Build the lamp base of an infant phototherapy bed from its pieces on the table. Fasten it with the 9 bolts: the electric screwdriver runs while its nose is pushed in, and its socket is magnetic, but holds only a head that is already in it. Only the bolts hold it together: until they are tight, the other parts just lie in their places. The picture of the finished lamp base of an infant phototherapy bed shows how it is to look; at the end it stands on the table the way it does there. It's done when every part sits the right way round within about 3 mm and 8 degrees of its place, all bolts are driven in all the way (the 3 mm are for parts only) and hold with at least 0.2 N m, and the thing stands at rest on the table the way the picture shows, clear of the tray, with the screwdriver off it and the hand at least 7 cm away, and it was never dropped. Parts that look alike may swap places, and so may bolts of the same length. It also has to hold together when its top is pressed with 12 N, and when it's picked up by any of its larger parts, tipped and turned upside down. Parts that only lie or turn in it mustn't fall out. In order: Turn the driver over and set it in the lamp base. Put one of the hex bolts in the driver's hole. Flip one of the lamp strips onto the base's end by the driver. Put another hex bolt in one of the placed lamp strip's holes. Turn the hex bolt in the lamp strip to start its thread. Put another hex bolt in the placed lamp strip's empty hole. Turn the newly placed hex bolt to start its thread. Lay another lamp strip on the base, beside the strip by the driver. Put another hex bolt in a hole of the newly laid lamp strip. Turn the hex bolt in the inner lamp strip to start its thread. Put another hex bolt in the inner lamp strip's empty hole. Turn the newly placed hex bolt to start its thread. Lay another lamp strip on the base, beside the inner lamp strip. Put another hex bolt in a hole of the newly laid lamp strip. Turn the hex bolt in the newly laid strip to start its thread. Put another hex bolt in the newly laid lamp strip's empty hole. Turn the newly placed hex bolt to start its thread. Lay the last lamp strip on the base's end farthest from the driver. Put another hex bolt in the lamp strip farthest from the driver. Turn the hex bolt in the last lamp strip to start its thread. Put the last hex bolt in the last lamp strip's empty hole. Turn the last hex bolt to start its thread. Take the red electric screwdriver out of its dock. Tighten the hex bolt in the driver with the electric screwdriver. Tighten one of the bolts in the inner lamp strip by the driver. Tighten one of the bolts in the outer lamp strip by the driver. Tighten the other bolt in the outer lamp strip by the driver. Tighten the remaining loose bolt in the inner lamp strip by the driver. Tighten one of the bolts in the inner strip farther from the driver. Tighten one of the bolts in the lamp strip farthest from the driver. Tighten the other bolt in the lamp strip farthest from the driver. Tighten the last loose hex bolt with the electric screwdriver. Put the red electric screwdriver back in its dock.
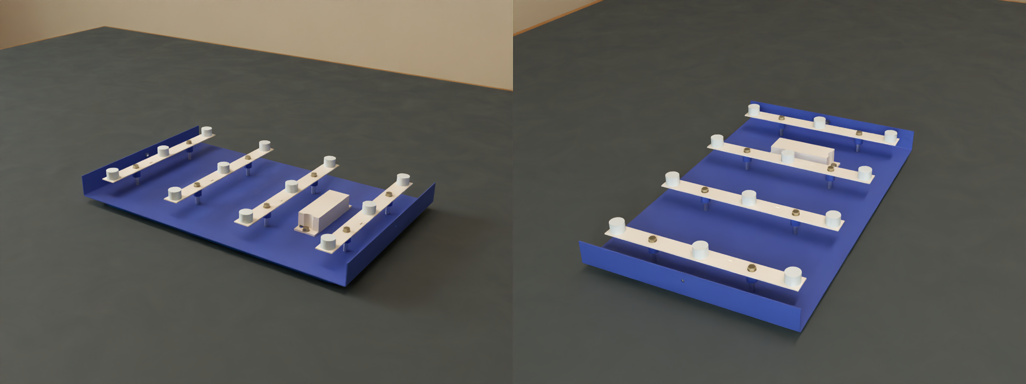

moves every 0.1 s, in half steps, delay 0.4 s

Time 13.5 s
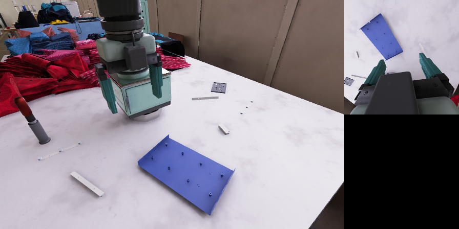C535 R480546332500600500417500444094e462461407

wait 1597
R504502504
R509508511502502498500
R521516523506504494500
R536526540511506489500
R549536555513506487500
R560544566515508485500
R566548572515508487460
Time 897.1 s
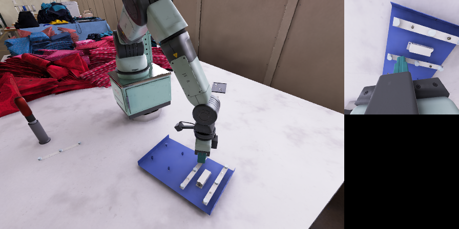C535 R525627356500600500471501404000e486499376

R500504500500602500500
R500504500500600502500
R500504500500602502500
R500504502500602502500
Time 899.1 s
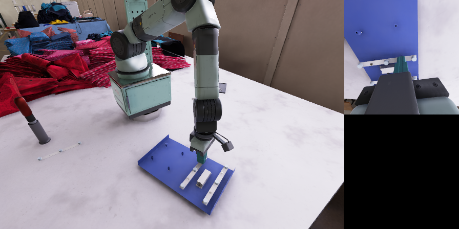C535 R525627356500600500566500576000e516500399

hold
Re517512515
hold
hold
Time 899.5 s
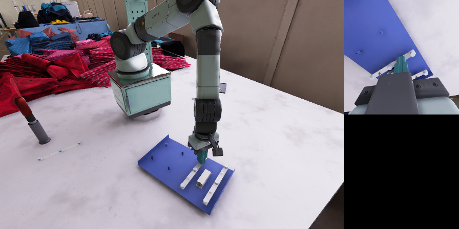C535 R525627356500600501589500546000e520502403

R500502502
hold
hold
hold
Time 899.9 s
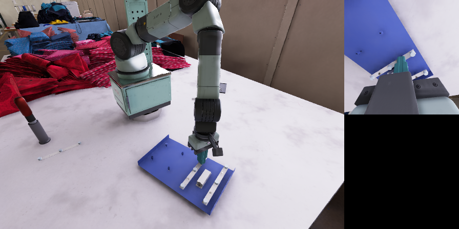C535 R525627356500600501589500546000e522503405

hold
hold
hold
hold
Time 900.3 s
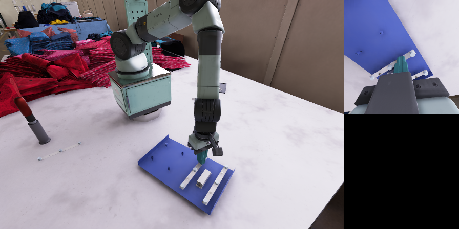C535 R525627356500600500589500546000e522503405

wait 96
R500496500
R500490500
R500474500
R502462504500498500500
R505456512500488500500
R508460525498474500500
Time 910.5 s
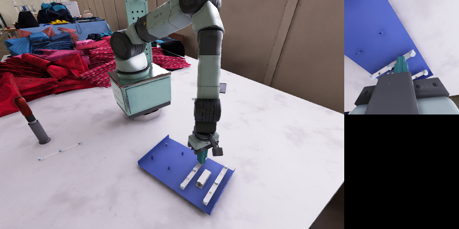C535 R525626356500600501589500546000e522503405

R513468541498458500500
R516478557496444502500
R518490565496436502500
R520494571496432502514
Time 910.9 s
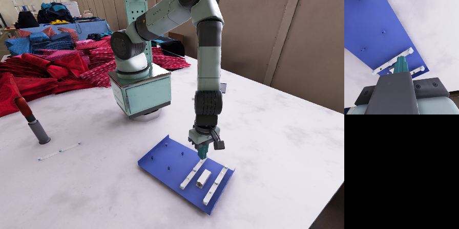C535 R525620357500600500587500549000e521498408

R521494573496428502512
R522494571496428502500
R520496571496428504500
R516498571496430504500
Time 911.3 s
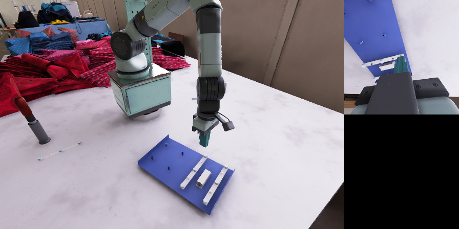C535 R528615367500600498564502577000e519490415

R515498573496428504500
R516500571496430504500
R517500575496428506500
R517500577496428508500
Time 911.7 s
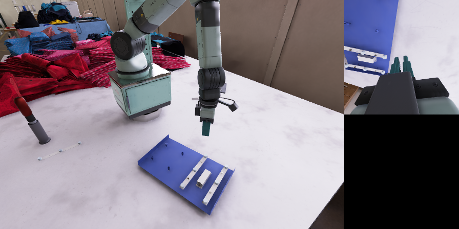C535 R532614382500600494518506598012e517484422

R513500573496430508500
R509502575496430508500
R509504575496430508500
R513506577496428508500
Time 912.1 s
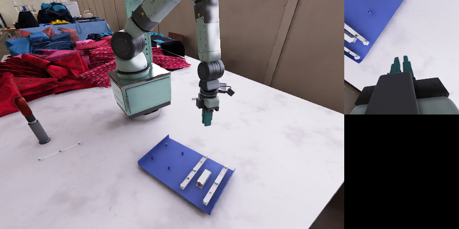C535 R536614399501600490461509591012e518480432

R511506573496430508500
R511506573495430510500
R511508575495430510500
R509508575495430512500
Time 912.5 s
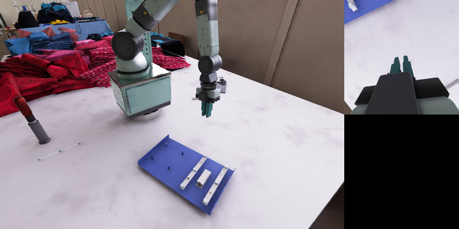C535 R538614413501599488425509565012e519479440

R509510577495428512500
R509510577495430512500
R507512575497432512500
R507512575499432512500
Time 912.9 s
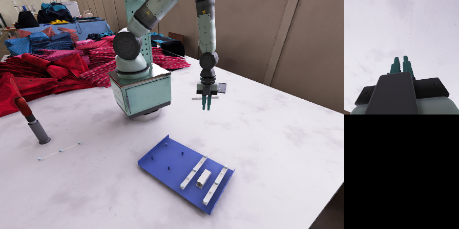C535 R540616430502599484401504514012e520480457

R509514577499428512500
R509514575499430512500
R507516577499430514500
R507516579499430514500
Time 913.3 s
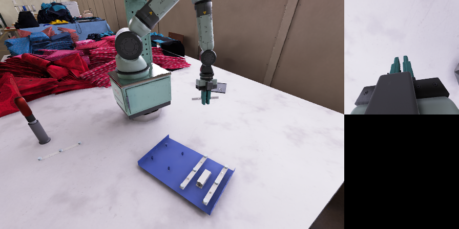C535 R542617443501598482404496471012e520482467

R503514578499430512500
R501516576499430512500e498514528
R501518574499432512500
R504522570499436512500
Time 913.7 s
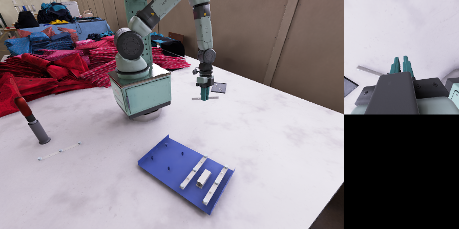C535 R544621461501598482436487424012e519486479

R502524560499446510500
R501524546499458508500
R500518526502476504500
R501514512502490502500
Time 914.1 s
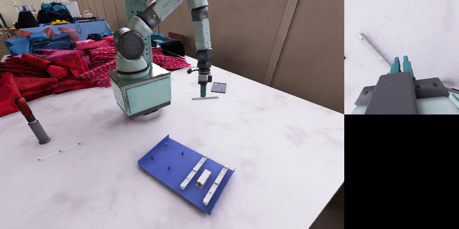C535 R544624477502598482481483403012e519489485

hold
hold
hold
hold
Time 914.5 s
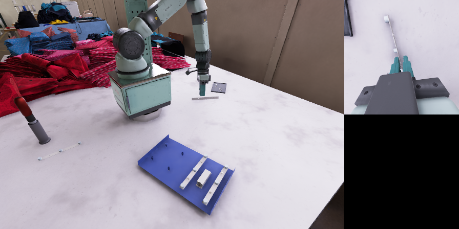C535 R544629485502598482507482402012e520493488

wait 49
R500502500
R500508500
R500512500
R500512500
R502510500
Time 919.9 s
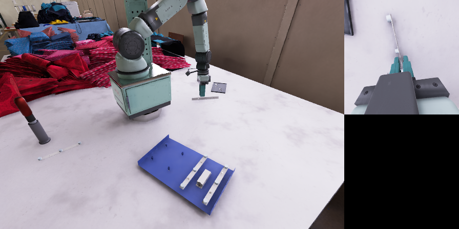C535 R544629485502598483507483402012e521493488

R502512500
R502514500
R500514502
R500510500
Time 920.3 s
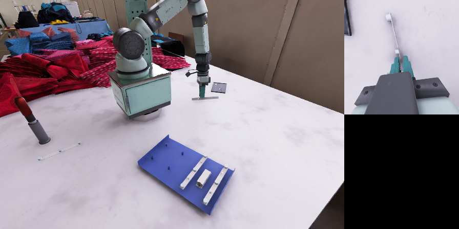C535 R544631485501598483507482402012e521495489

R500506500
hold
hold
hold
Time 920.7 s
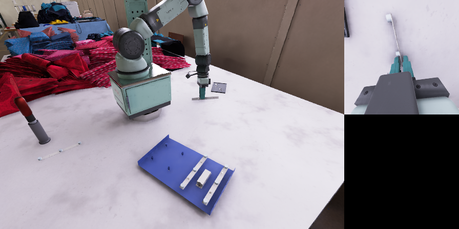C535 R544634485502598483507483402012e522498490

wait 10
R500500500500500500488
hold
hold
hold
hold
hold
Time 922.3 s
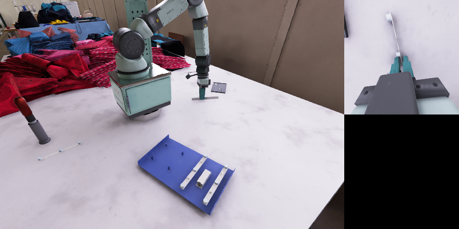C535 R545634485502598483507483402012e523498490

hold
hold
hold
hold
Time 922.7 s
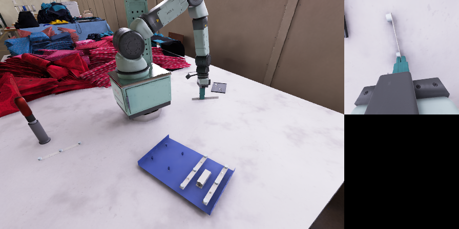C535 R545634485502598483507483402001e523498490

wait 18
R500496500
R500492500504502500500
R502486502512508501500
R502480502524520500500
R502478504536530498500
R500482502546536497500
R500492504551538493500
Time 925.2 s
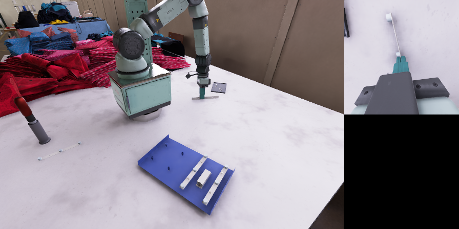C535 R544633485501599484506484401001e523497489

R500502504553540489500
R500512504553538485500
R500520504551534483500
R500522502549526481500
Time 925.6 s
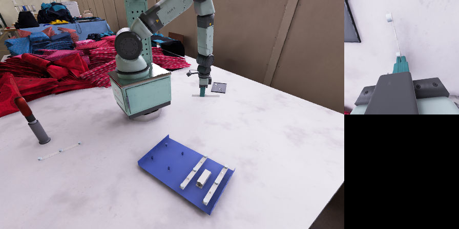C535 R545630486504599515482515403001e529493462

R500518502541514483500
R500510502529506488500
hold
R500502500504500498500
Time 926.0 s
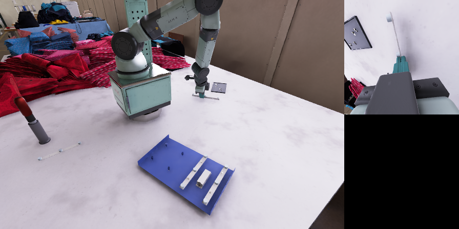C535 R545632487519589542465546418001e533500440

hold
hold
hold
hold
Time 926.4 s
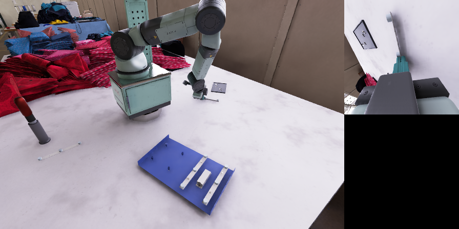C535 R545634487527579555465561429001e534513421

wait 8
R498502500500500500514
R498502500500500500506
hold
R496508494
hold
hold
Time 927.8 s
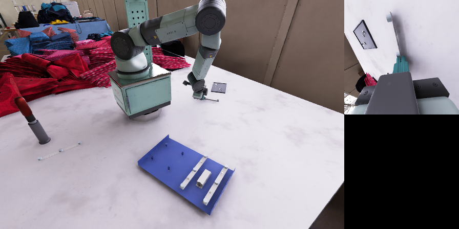C535 R545634487527579555466562429001e534514421

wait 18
R500502498
R498502496
R497500490
R495496488
